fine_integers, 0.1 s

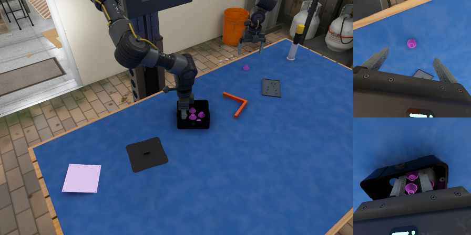R 444 -99 15, 0 0 -100, -80 59 0, 32. L 329 439 112, 0 -1 -100, 50 87 -1, 110. Base. Camera 1181 -625 873, -60 39 -70, 56 83 -2
44356,-9923,1488,14135,-28029,38,3246,32870,43929,11192,-8045,-30361,102,11000,0,0,0

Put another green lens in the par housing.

44356,-9888,1487,14139,-28015,43,4745,32881,43949,11174,-8047,-30359,104,11000,0,-1,-1
